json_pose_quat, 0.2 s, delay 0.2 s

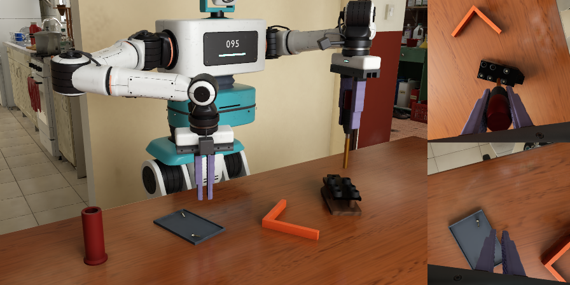R 393 -269 65, -10 7 -99, 44 90 2, 12. L 528 79 219, 0 0 -100, -97 26 0, 32. Base. Camera 1189 -802 480, -78 55 -29, 58 82 0
{"right": {"position": [0.393, -0.269, 0.065], "rotation": [0.055, -0.226, -0.972, -0.022], "gripper": 0.012}, "left": {"position": [0.528, 0.079, 0.219], "rotation": [0.000, 0.609, -0.793, -0.001], "gripper": 0.032}, "base": [0.000, 0.000, 0.000]}

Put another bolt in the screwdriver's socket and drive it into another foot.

{"right": {"position": [0.369, -0.312, 0.039], "rotation": [0.001, -0.116, -0.993, -0.002]}, "left": {"position": [0.528, 0.079, 0.220], "rotation": [0.000, 0.609, -0.793, -0.002], "gripper": 0.022}}
